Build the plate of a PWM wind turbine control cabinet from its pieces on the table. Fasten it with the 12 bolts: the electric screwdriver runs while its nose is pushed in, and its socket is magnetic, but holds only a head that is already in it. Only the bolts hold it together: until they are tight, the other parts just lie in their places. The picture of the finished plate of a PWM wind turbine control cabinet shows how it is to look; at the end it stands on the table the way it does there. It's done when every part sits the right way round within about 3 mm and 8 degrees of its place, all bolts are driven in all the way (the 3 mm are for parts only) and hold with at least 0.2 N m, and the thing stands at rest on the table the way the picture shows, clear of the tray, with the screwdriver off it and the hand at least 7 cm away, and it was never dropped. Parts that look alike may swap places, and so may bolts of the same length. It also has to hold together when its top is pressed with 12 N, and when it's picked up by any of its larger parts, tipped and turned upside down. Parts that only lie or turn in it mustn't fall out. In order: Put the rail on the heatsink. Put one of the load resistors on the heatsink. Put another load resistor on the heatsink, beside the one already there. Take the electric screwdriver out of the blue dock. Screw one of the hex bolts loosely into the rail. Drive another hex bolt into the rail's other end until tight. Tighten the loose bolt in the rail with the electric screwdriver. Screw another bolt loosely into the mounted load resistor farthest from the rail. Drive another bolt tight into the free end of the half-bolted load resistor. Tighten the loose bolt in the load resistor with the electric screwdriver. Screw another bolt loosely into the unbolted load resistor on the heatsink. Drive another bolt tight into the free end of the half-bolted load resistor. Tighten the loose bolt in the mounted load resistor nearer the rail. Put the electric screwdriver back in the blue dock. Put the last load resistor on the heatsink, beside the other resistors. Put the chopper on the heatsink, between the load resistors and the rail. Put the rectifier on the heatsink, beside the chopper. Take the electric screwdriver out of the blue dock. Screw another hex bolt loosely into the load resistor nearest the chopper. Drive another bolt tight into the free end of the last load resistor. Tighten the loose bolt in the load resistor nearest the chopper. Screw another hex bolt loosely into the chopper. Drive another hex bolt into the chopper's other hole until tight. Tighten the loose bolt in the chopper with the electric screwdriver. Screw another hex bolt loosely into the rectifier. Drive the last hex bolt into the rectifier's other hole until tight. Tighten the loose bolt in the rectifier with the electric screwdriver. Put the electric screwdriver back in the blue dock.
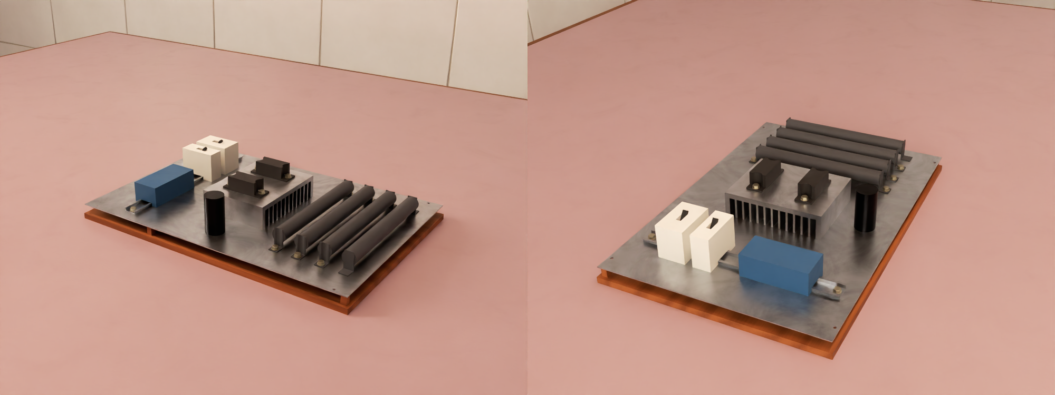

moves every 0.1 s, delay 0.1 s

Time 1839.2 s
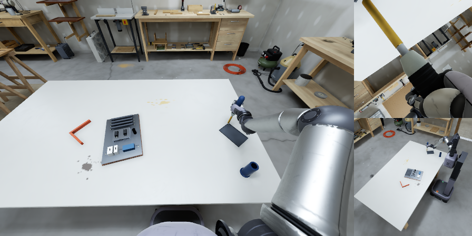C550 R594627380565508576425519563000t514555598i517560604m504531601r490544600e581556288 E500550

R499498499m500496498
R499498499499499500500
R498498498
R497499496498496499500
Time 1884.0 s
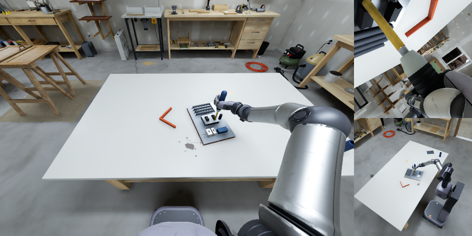C550 R564621387500510600402519498000t514555599i517560605m504533602r490544600e579559292 E500550

hold
Rm500497499
hold
hold
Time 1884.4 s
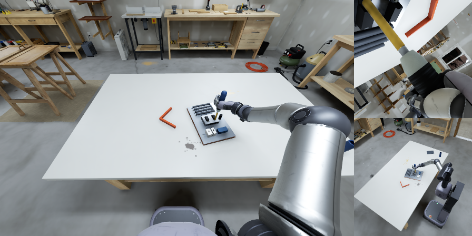C550 R564621387500510600402519498000t514555599i517560605m504532601r490544600e579559291 E500550

hold
hold
Rm500496497
hold
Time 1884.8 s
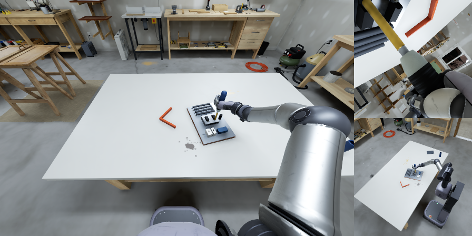C550 R564621387500510600402519498000t514555599i517560605m504533602r490544600e579559291 E500550

hold
Rm500497499
R500504500
hold
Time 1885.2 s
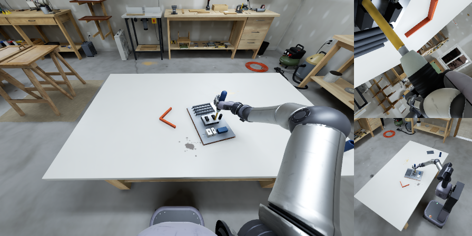C550 R564621387499510600402519497000t514555599i517560605m504532601r490544600e579559291 E500550

hold
hold
Rm500495497
hold
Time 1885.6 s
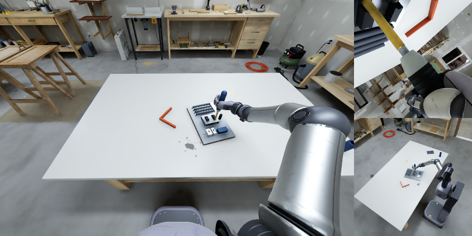C550 R564621387500510600402519498000t514555599i517560605m504533602r490544600e579559292 E500550

hold
hold
hold
R499503499
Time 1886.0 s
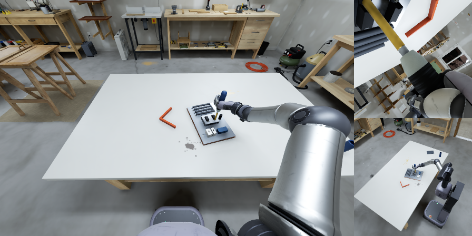C550 R564621387500510600402519498000t514555599i517560605m504533602r490544600e579559292 E500550

R499502499
R499499499
R499497498
R499494498
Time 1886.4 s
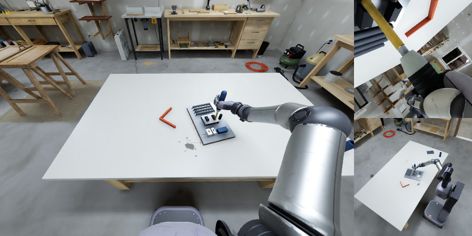C550 R564621387500510600402520498000t514555599i517560605m504533602r490544600e579558291 E500550

R499492497
R499488497e505494494
R499482497
R499481496
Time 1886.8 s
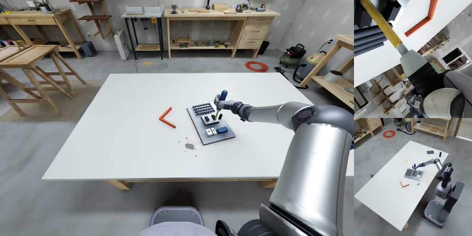C550 R564619385500509600402520498000t514555599i517560605m504533602r490544600e580557289 E500550

R500484496
R500490498
hold
hold
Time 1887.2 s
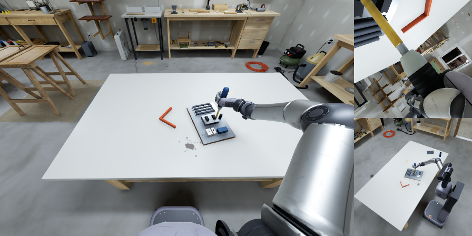C550 R564614385500509600402520498000t514555599i517560605m504533602r490544600e581553288 E500550

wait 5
R498498498
R498498498499500500500
R496498495497500499500
R494499492494500497500
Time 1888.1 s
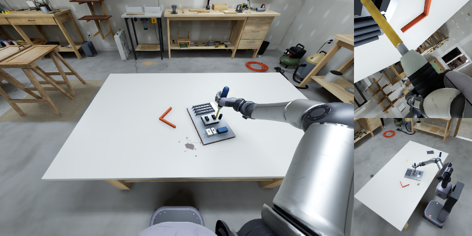C550 R564614385500509600402520498000t514555599i517560605m504533602r490544600e581553287 E500550

R490500486490500495500
R487501480487500493500
R485502476484500492500
R485503475483500492500
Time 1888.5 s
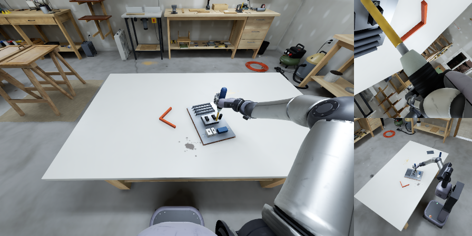C550 R561615381500519598403525495000t514555599i517560605m504533602r490544600e579548286 E500550

R487503478485500493500
R490502482488500494500
R493501488492500496500
hold
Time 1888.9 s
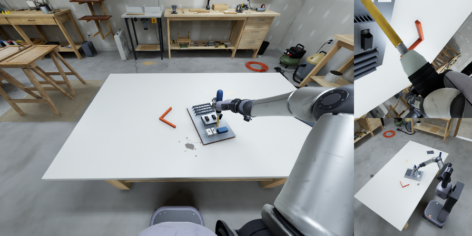C550 R557617374502534594405531491000t514555599i517560605m504533602r490544600e574540284 E500550

R497500496
hold
hold
hold
hold
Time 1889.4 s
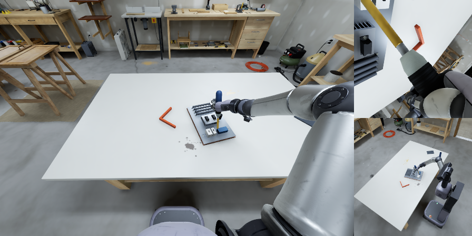C550 R557617373503536593406532490000t514555599i517560605m504533602r490544600e572538284 E500550

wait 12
R499498499
R499498501
R500497503501500500500
R502495511504500502500
R505493521508500504500
R507492532511500506500
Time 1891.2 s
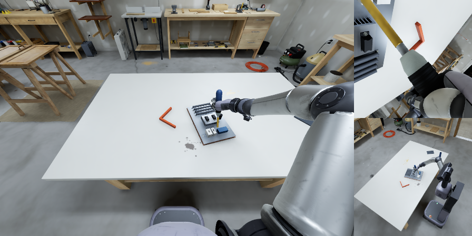C550 R557616375502534594405531491000t514555599i517560605m504533602r490544600e572539285 E500550

R507491538514500508500
R507491540515500508500
R508492540515500508500
R507497533513500507500
